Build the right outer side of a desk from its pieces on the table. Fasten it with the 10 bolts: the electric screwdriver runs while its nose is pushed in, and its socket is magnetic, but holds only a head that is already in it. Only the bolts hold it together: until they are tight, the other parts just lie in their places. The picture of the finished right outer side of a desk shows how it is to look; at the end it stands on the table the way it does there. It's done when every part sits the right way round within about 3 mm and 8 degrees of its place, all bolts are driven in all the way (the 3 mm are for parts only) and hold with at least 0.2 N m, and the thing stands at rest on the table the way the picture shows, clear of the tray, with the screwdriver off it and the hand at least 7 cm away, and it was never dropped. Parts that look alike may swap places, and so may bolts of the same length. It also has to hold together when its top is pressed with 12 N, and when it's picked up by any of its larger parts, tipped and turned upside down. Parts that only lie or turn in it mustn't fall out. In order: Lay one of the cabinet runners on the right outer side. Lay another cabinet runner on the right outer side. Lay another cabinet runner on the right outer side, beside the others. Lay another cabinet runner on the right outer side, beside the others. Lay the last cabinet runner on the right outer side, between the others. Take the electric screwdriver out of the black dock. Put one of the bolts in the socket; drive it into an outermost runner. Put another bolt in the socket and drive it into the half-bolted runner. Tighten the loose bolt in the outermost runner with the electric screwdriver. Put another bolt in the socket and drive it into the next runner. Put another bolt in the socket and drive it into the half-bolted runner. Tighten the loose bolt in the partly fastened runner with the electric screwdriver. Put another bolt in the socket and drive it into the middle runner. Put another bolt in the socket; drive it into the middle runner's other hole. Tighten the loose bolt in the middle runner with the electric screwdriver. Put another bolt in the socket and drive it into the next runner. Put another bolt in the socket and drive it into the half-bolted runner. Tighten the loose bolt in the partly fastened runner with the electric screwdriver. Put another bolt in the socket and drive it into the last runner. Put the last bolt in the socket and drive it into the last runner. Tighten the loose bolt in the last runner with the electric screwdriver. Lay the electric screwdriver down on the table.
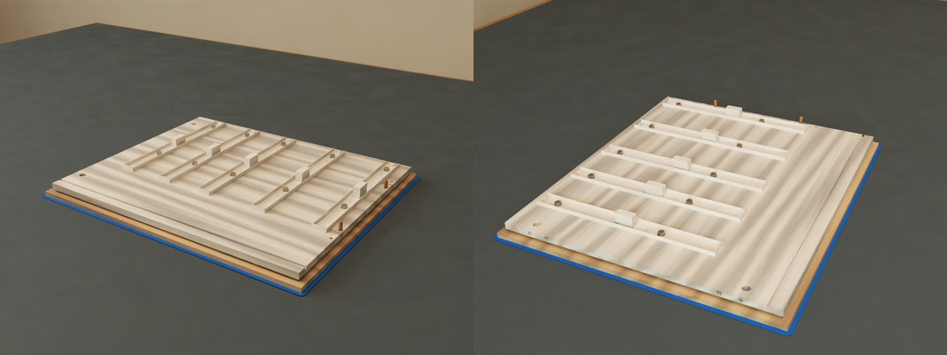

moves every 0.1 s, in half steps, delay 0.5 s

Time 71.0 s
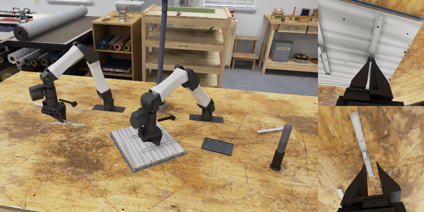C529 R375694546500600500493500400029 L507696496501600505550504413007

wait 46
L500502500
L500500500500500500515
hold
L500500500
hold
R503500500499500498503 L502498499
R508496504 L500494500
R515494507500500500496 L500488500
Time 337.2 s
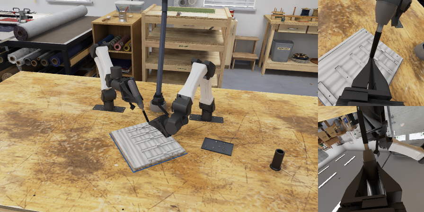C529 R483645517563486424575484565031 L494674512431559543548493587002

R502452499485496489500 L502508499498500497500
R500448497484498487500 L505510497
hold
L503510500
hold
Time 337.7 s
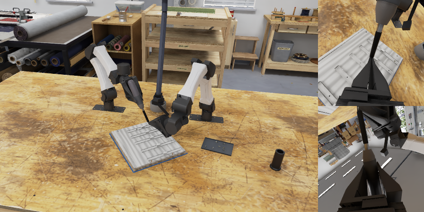C529 R482645516541493409587472541031 L494674512431559543548493587002

hold
hold
hold
hold
hold
hold
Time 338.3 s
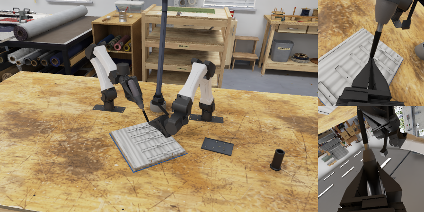C529 R482645516542492410586473543031 L494675511431559542548493588002

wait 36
L503508500499500496508
hold
hold
L503506500
L504504499
L506502498
R502454499486500488500 L509506496
R503458498488498494500 L513512494
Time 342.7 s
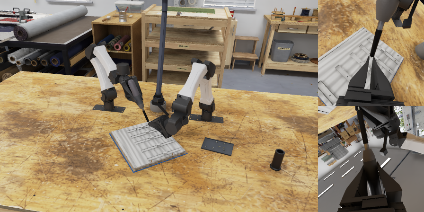C529 R482645516542492410586473543031 L494675511432560542548493588010

R505468494493498500500 L514516492
R509478491497494509500 L514518492497500500500
R510488486501492516500 L511518492496500498500
R513498481507488524500 L508518494
R517506479511486529500 L505514497
R517510479513484530500
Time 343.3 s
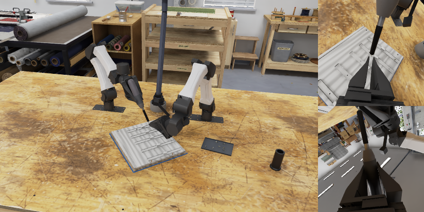C529 R482644516543492410586474543031 L496676510432560542548492588010

R518512477515482529500 L500504500499500498500
R518512477514482527500
R520512479513484522500
R516514481509486516500
R516514484504488509500
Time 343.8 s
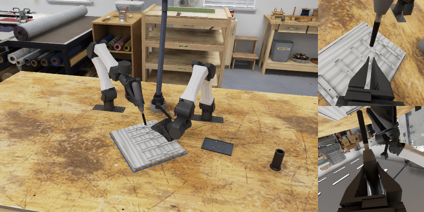C529 R484649514549511414587487548031 L498679509432561541547493588010

R517510486501492504500
R515504487
R512494486
R511488488
hold
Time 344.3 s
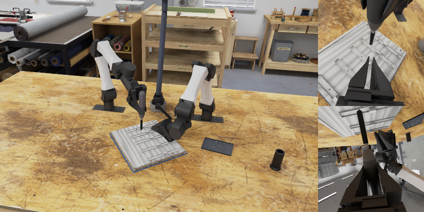C529 R487659511554540426581499558031 L498680509433562541547493588010

hold
hold
hold
hold
hold
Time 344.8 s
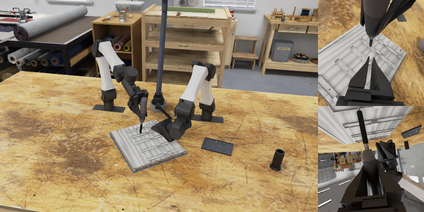C529 R488665511554546430579500561031 L498680509433562541547493588010

hold
hold
hold
hold
hold
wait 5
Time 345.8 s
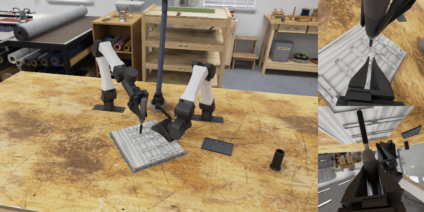C529 R488665511554546430579500561031 L498680509433562541547493588010

hold
hold
hold
hold
hold
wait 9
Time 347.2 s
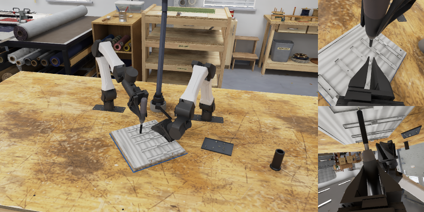C529 R488665511554546430579500561031 L498680509433562541547493588010

hold
hold
hold
hold
hold
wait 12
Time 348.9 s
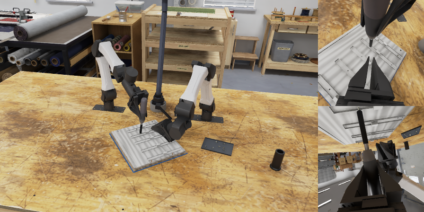C529 R488665511554546430579500561031 L498680509433562541547493588010

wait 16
R512476486
R514480488491500494500
R514480488
R511480488
R510480486
R510482486
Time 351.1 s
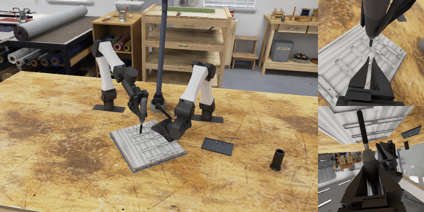C529 R488665511554546430579500561031 L498680509433562541547493588010

R508480487
R506478488
R506480491
R506482491
R508482490491500494500
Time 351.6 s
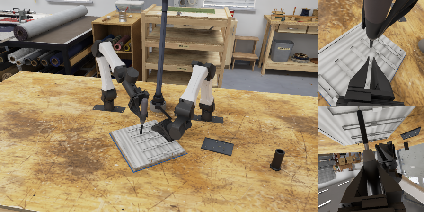C529 R489666511554547430579500561031 L498680509433562541547493588010

R509482489
R508482487494502495500
R510480486
R510480486
R508478487490500492500
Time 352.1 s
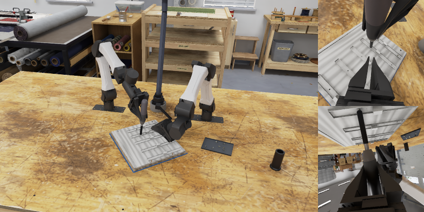C529 R488667512554547430579500561031 L498680509433562541547493588010

R502474499481500487500
R492472510473500482500
R487474516471500479500
R488478518472500481500
R494482512478500486500
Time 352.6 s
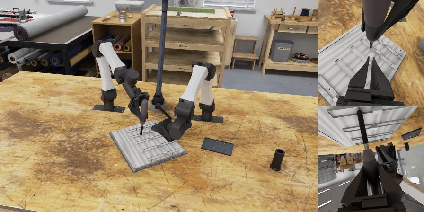C529 R489668511554547430580499561031 L498680509433562541547493588010

L502502499
R502484496
hold
hold
hold
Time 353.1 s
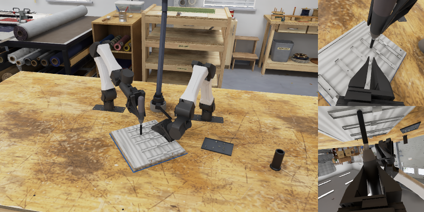C529 R486667516558531424579500561031 L498680509433562541547493588010

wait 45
R500494497499500498500 L506502498499500498500
R498508501504500502500 L515504494495500496500
R494528509509500506500 L534506486491498494500
R485550518515500511500 L550508477487496492500
R481568528523500516500 L567510470484494487500
R475584534528500519500 L582514467481494484500
R472588537532500521500 L594516466479494480500
L602516468480494478500
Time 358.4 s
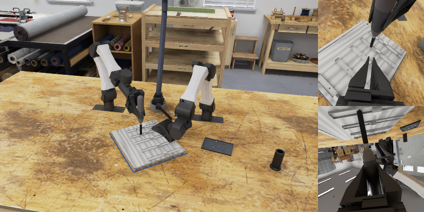C529 R485667516558530424579500561031 L499680509433563540547494588010

L606516470480494478500
L609516478480494475500
L607516486482494474500
L606516492486494473500
R481560528523500516500 L605516500488496472500
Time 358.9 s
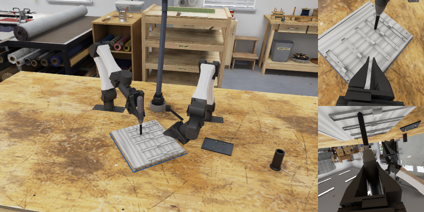C529 R485669516558531424579500561031 L515683502439574528543501590010

R490532514511500509500 L603514508488496472500
R496510505505500504500 L600514513491496472500
R502492496500502500500 L597516517492496471500
R505488497497500500500 L593516525495498472500
R504490495496500498500 L591514532497498471500
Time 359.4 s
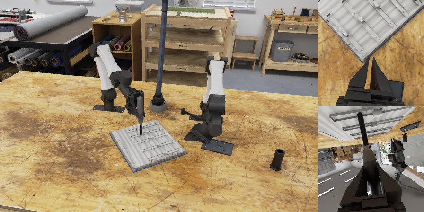C529 R485669516558531424579500561031 L539687496454588512539507592010

L583514535498498472500
L574516536501498473500
L560518534501498477500
L546516527503498483500
L531514520502498489500
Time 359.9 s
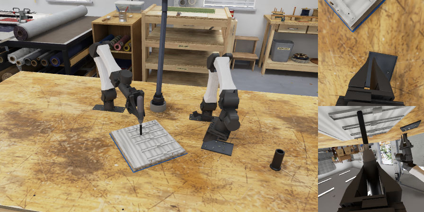C529 R486667516558529424579500561031 L563690499475597504537506593010

L519512513500500493500
hold
L504502502
hold
hold
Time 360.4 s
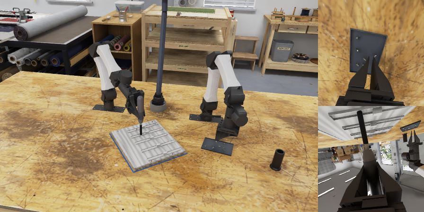C529 R485667516558529424579500561031 L578694507495600504536498593010

hold
hold
hold
hold
hold
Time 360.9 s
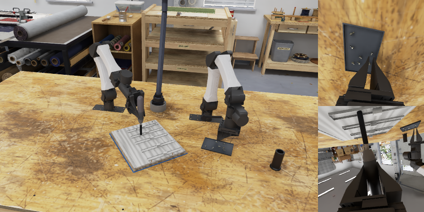C529 R485667516558529424579500561031 L581696508497600504535497594010

hold
hold
hold
hold
hold
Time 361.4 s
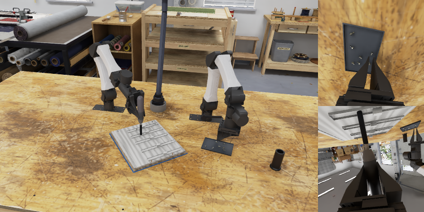C529 R485667516558529424579500561031 L581696508497600504535497594010

hold
hold
hold
hold
hold
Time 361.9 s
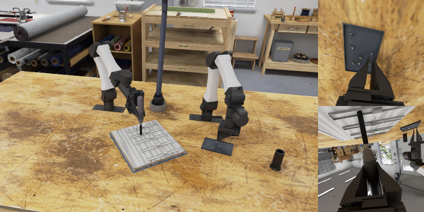C529 R485667516558529424579500561031 L581696508497600504535497594010

hold
hold
hold
hold
hold
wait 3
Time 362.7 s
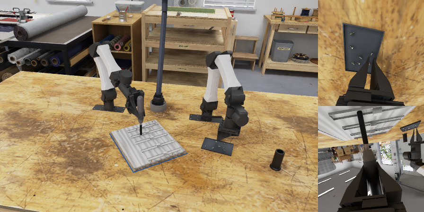C529 R485667516558529424579500561031 L581696508497600504535497594010

hold
hold
hold
hold
hold
hold
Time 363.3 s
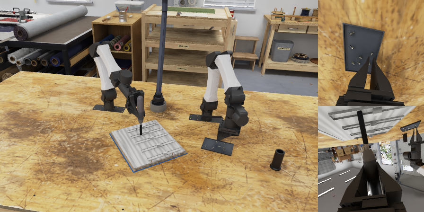C529 R485667516558529424579500561031 L581696508497600504535497594010

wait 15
L502504499500502500500
L503510500500506500500
L503516500500510500500
L501522502500510500500
L501522502500508500500
L501516502
L501510502
hold
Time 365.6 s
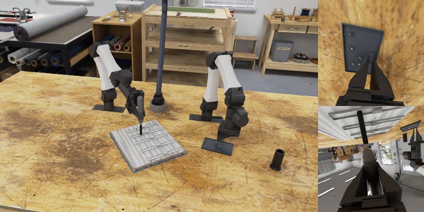C529 R485667516558529424579500561031 L581697509497600504537497593010

hold
hold
hold
hold
hold
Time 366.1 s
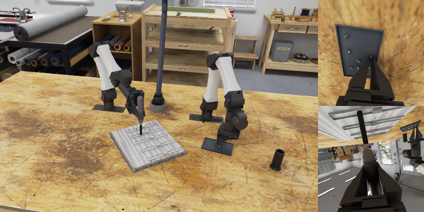C529 R485667516558529424579500561031 L581700509497600504541497591010

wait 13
L500502500500502500496
hold
hold
L502502499502500499497
hold
L502502499499500498504
hold
R500500500500500500500 L500500500500500500500
hold
hold
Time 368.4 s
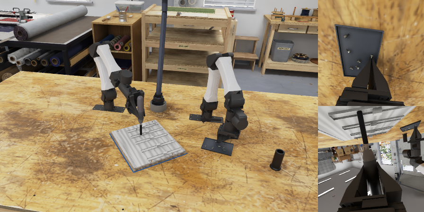C529 R485667516558529424579500561031 L581700509497600505542497591002

hold
hold
hold
hold
hold
